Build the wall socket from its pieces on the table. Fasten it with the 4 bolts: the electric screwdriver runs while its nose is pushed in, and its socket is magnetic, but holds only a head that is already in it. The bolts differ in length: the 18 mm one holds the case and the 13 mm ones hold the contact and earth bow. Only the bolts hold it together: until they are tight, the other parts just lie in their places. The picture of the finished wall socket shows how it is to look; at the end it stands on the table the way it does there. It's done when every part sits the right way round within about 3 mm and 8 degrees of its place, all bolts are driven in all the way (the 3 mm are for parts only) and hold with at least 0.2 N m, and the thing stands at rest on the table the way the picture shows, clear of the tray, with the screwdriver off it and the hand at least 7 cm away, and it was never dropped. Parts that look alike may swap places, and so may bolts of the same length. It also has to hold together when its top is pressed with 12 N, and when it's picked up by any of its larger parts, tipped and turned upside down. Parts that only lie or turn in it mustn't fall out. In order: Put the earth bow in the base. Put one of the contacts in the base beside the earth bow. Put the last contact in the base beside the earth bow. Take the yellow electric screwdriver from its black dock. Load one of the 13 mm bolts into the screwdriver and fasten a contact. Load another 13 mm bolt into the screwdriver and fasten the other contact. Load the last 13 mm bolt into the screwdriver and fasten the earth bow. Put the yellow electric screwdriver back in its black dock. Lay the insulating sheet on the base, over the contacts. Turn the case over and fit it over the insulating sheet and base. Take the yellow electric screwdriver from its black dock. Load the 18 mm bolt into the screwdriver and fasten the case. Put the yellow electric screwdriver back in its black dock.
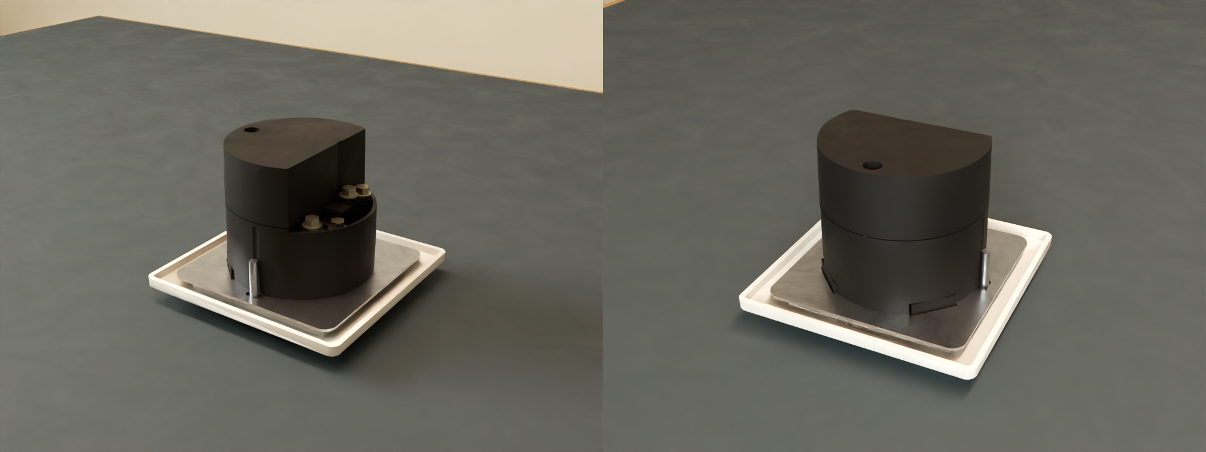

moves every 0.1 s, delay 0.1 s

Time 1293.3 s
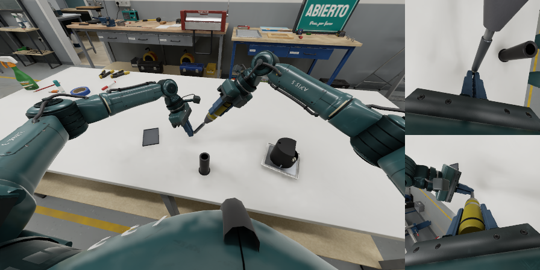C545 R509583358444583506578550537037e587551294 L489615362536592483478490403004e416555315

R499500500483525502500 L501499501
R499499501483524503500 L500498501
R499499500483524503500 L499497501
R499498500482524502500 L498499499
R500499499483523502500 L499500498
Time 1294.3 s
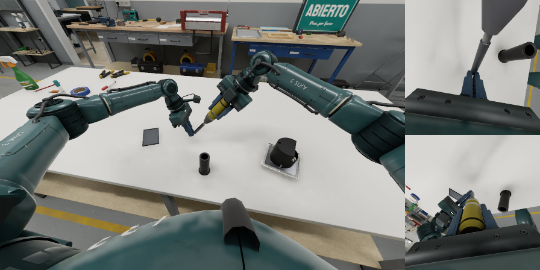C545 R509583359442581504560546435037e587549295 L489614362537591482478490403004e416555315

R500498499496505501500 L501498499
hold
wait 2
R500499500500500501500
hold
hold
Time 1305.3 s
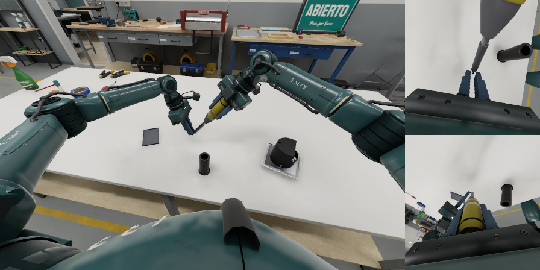C545 R509583359441581504553543427037e587549295 L489611362537591482478490403011e416554315

R516491495499501496500 L496488502
R526487492499501494500 L498494501
R536485491498501492500 L499497501
R543483490497502491500
R547480490498502490500
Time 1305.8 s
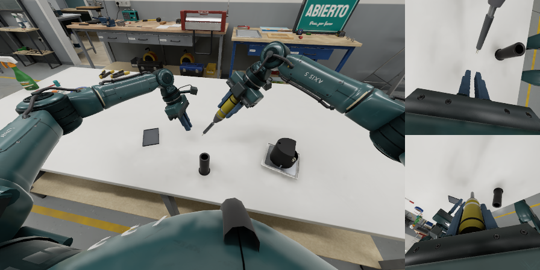C545 R520579356449586504556536425037e593545292 L486606363537591482478490403011e415551315

R548479490498502490500
R549478490497502490500
R549478489497502489500
R550482488498502489500
R551488488498502489500
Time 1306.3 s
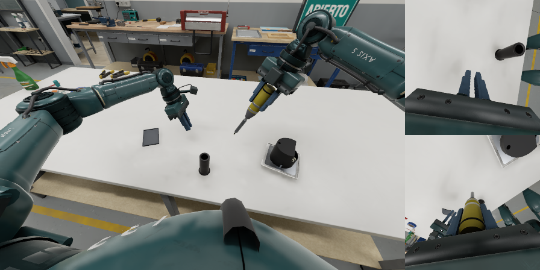C545 R546568351466594501558522422037e603535286 L486606363537591482478490403011e415551315

R552494487498502490500
R553497486498502489500
R552499485498502489500
R550499486498502490500
R545502488499502491500
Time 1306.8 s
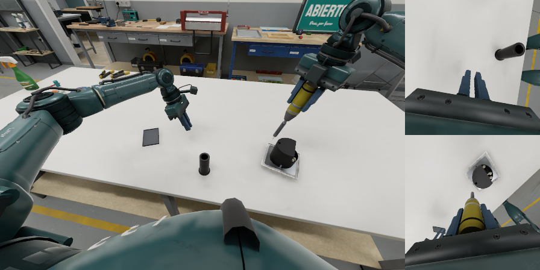C545 R574565343486599499558507419037e613531277 L486606363537591482478490403011e415551315

R537508491499502492500e511498486
R524514494499501495500
R512517497499500497500
R504518500
R501517501
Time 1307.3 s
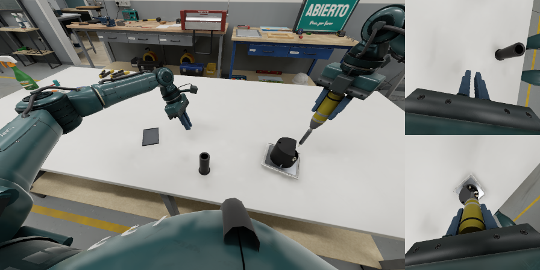C545 R591571339498600497556499417037e619531270 L486605363537591482478490403011e415551315

R500512500
R499505500
hold
hold
R500499500
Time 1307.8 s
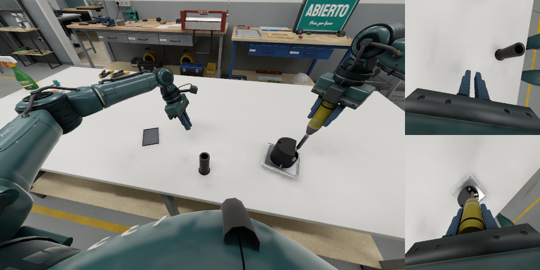C545 R591576339498600497556499418037e619534270 L486605363537591482478490403011e415551315

hold
hold
hold
hold
hold
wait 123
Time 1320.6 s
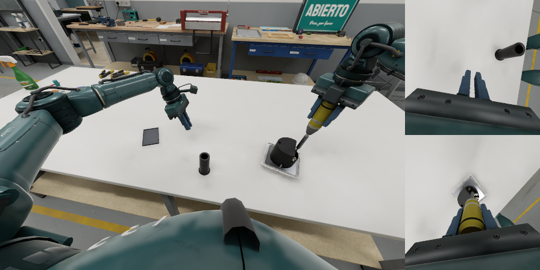C545 R591576339498600497557499418037e619534270 L486605363537591482478490403011e415551315

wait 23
R499500500
R498501500
R498503500
R499503501
R499502501
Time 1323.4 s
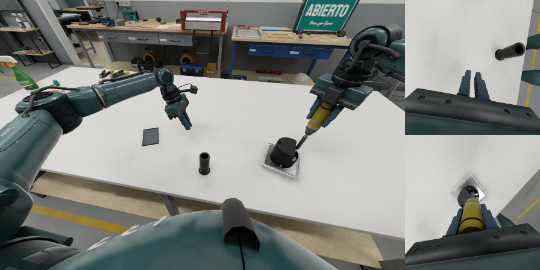C545 R591577340498600497557499418037e619534270 L486605363537591482478490403011e415551315

R500501500
hold
R500500500
hold
hold
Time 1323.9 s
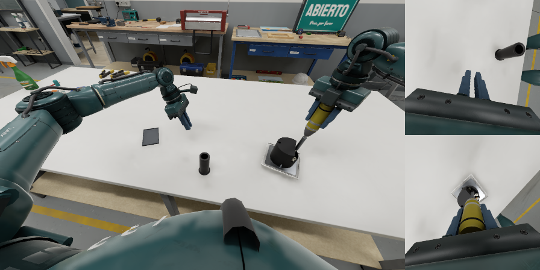C545 R591579340498600497557499418037e619534270 L486605363537591482478490403011e415551315

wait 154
R500501499
R500504499
R500504500
R500502500
R500501500
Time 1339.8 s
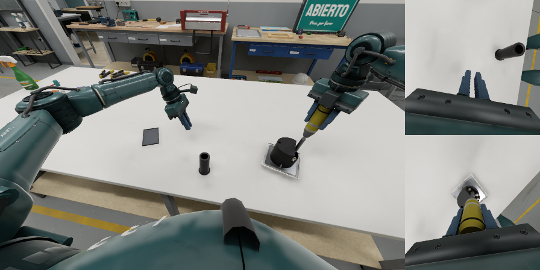C545 R591580340498600497556499417037e619535270 L486605363537591482478490403011e415551315

R500501499
hold
hold
R499500500
hold
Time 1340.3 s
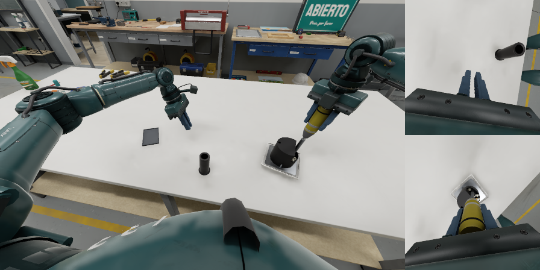C545 R591581340498600497556499417037e619535270 L486605363537591482478490403011e415551315

hold
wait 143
R500501500
R500503500
R500504500
R500505500
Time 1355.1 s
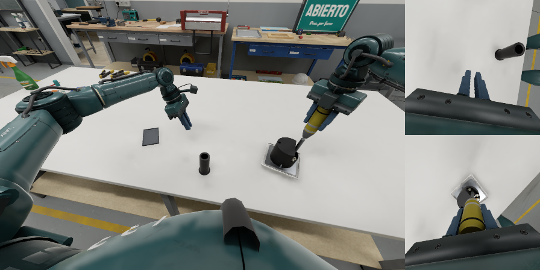C545 R591581340498600497556499417037e619536270 L487605363537591482478490403011e415551315

hold
R500504500
hold
hold
hold
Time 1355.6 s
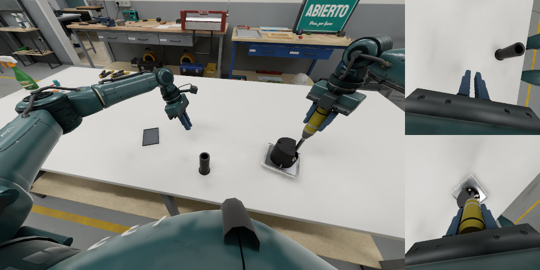C545 R591582340498600497556499417037e619536270 L487605363537591482478490403011e415551315

R500504500
hold
R500504501
hold
hold
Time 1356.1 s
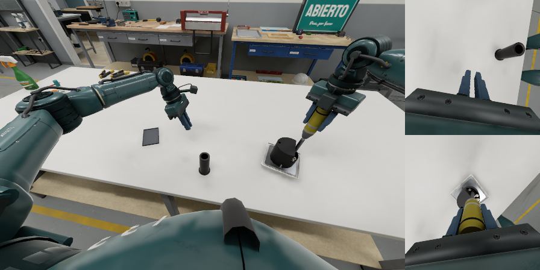C545 R591582340498600497557498418037e619536270 L487605363537591482478490403011e415551315

R500504500
hold
hold
R501504500
hold
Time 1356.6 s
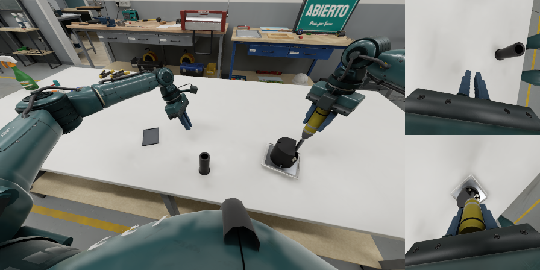C545 R591582340498600497557498418037e619536270 L487605363537591482478490403011e415551315

R500503500
hold
R499503500
R499504500
hold
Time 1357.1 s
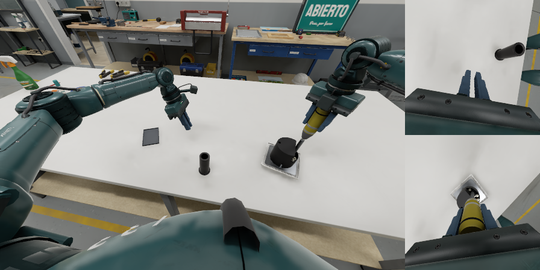C545 R591582340498600497556498417037e619536270 L487605363537591482478490403011e415551315

R500504500
hold
R500504500
hold
R500504500
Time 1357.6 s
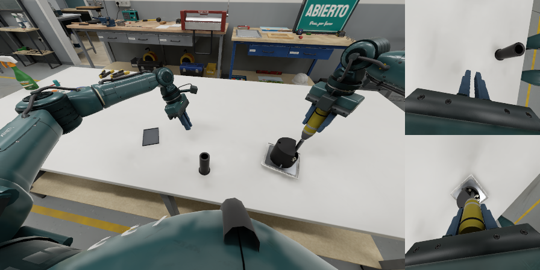C545 R591583340499600497557498418037e619536270 L487605363537591482478490403011e415551315

hold
R501504500
hold
hold
R501504500
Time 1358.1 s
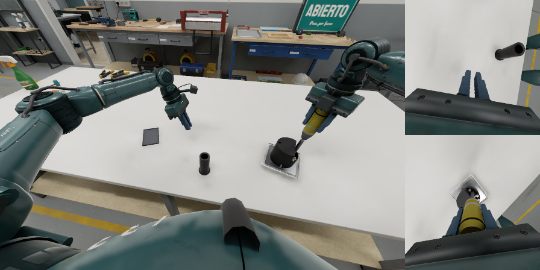C545 R591583340498600497557499418037e619536270 L487605363537591482478490403011e415551315

hold
hold
hold
hold
hold
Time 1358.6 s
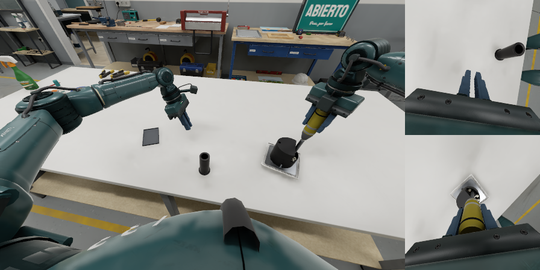C545 R591583340498600497557499418037e619536270 L487605363537591482478490403011e415551315

hold
hold
hold
hold
hold
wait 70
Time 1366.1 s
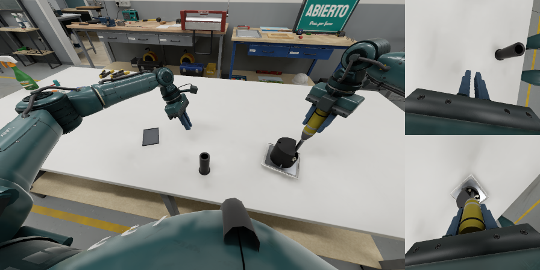C545 R591583340498600497557499418037e619536270 L487605363537591482478490403011e415551315

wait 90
R500503500
R500501500
R500498500
R500491500
R499483499
R498474499
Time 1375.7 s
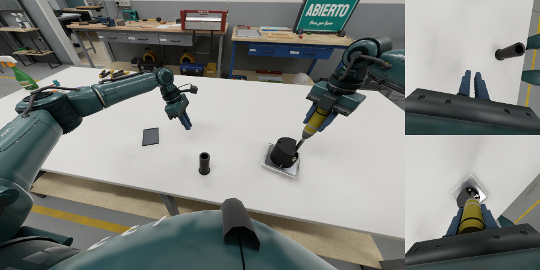C545 R591581340498600497557499418037e619536270 L486605363537591482478490403011e414551315

R495472498
R488475498
R478480498
R467486496
R459492494
